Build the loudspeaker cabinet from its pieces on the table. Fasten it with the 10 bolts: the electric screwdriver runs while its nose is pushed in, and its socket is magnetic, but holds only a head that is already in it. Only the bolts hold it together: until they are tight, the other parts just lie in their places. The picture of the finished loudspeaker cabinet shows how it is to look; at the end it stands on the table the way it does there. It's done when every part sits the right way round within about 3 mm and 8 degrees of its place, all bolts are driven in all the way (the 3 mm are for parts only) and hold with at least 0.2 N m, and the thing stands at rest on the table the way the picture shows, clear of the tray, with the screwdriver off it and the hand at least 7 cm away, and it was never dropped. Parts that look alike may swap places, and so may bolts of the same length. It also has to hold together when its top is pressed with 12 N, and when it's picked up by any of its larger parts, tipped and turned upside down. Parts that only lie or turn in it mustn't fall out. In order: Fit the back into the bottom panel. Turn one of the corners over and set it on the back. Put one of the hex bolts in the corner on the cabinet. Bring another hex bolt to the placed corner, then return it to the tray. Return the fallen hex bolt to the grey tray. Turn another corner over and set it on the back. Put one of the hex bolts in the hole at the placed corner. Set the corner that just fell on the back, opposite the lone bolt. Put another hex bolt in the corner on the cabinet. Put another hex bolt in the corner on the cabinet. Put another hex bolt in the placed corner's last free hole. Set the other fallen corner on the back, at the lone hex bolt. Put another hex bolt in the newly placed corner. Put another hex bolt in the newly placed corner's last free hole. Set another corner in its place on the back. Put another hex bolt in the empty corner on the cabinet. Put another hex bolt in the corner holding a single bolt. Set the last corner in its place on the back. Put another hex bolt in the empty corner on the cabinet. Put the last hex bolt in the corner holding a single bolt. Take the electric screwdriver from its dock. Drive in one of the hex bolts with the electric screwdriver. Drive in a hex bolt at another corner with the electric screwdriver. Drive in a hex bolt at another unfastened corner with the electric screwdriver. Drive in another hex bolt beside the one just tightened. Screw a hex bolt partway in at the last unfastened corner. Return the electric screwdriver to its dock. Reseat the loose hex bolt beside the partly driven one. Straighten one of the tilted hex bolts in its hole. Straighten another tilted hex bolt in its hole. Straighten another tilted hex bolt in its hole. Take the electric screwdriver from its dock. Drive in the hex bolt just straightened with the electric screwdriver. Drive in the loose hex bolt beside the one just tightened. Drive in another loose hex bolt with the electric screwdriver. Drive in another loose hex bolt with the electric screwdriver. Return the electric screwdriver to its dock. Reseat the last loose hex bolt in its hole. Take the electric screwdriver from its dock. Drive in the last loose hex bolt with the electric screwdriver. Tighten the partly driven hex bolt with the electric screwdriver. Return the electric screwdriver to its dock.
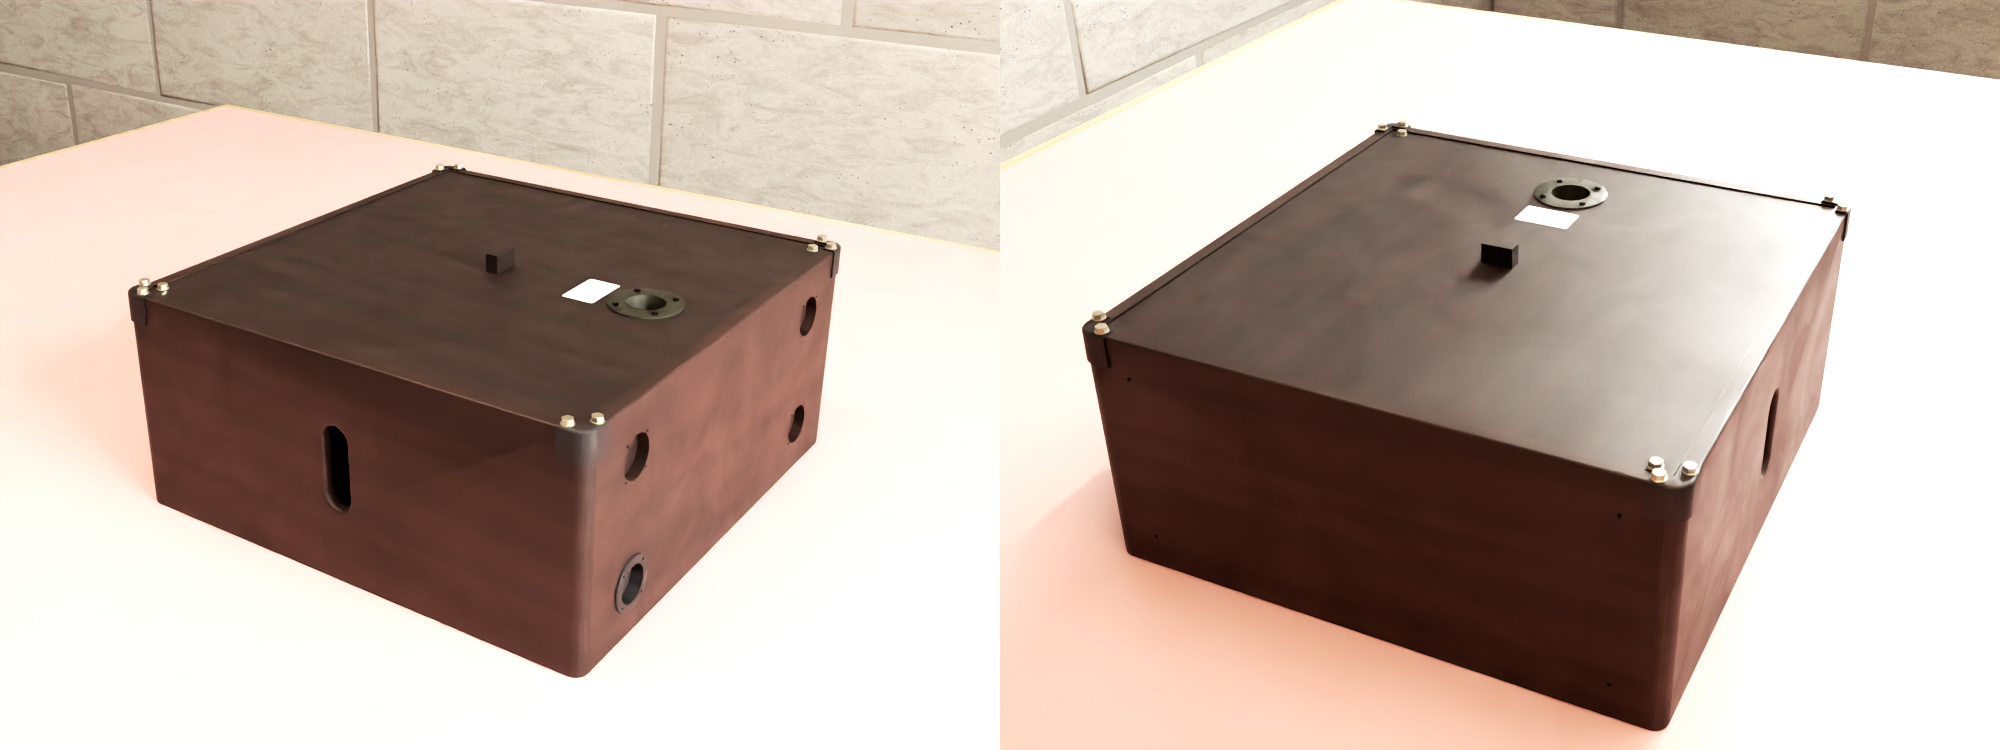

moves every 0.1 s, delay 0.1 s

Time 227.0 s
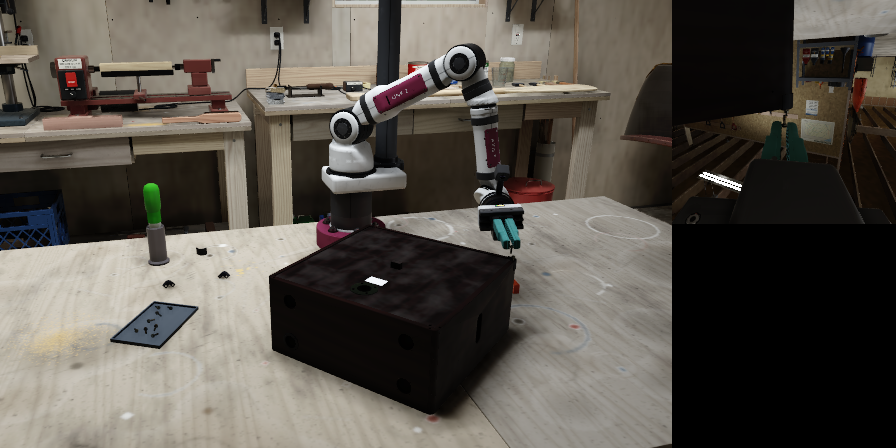C520 R572596491491503400599491490006

hold
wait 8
R501501501
R501503502
R501503502
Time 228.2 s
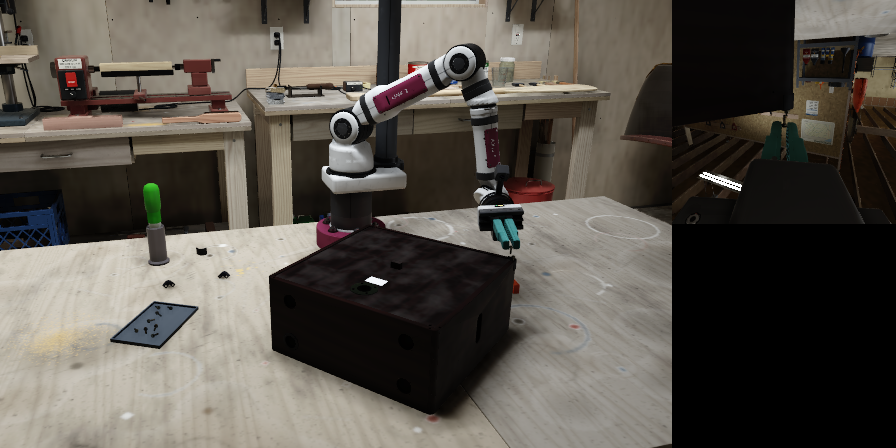C520 R572597490491504401599492490006

R500503501
R500503501
R501503500
hold
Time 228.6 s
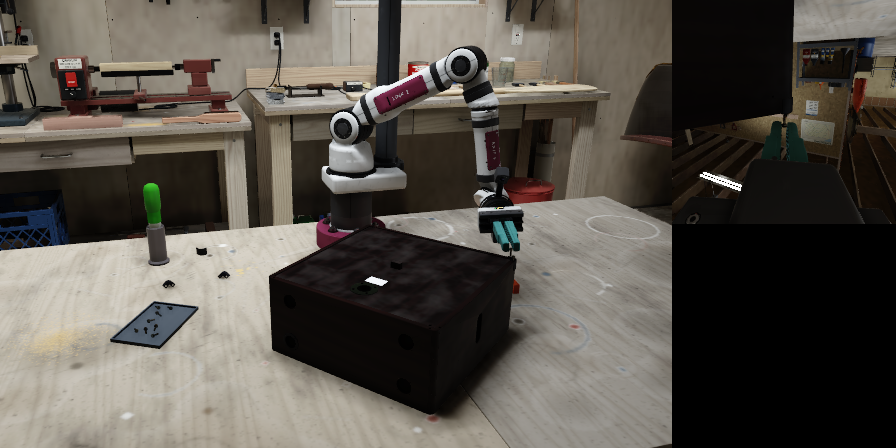C520 R573598491491503400599492490006

R501501500
hold
R501502501
R500500500
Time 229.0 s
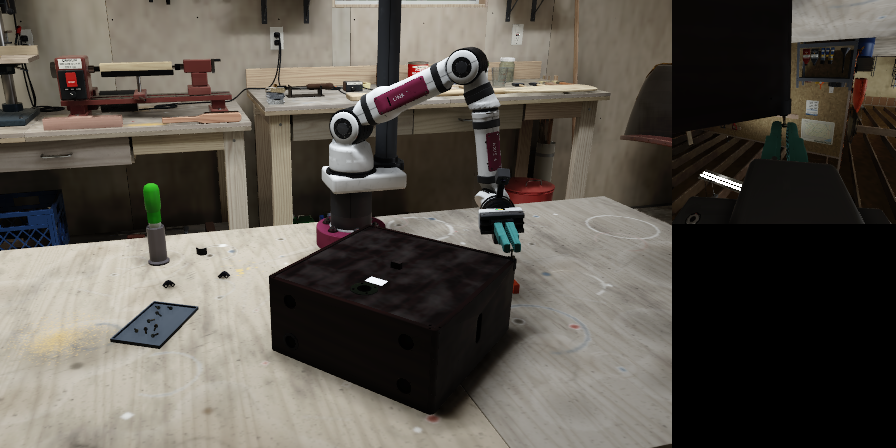C520 R573598491490503401599491490006

R500500500
hold
hold
hold
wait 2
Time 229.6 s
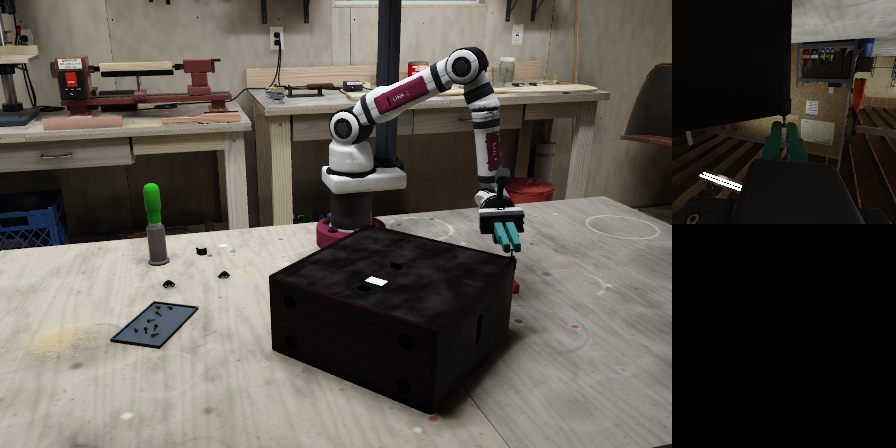C520 R573598491491503400599492490006

hold
R500501500
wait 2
R499501499
hold
R498501499
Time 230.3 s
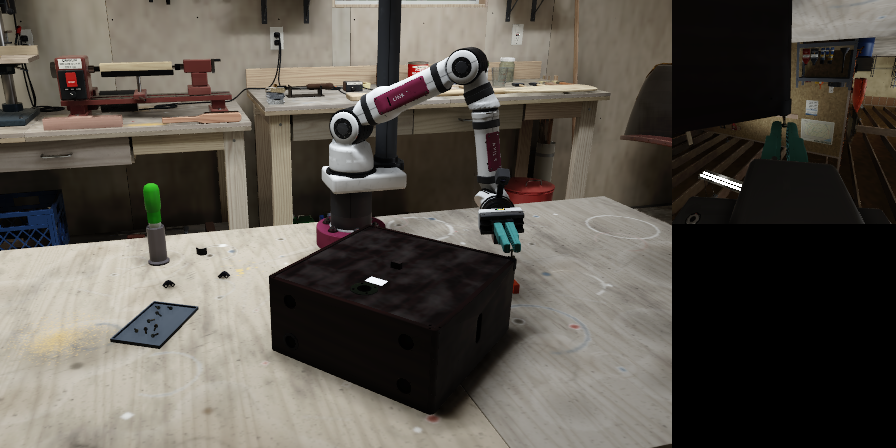C520 R573598491491503400599491490006

hold
R499502500
R500503500
R500504500
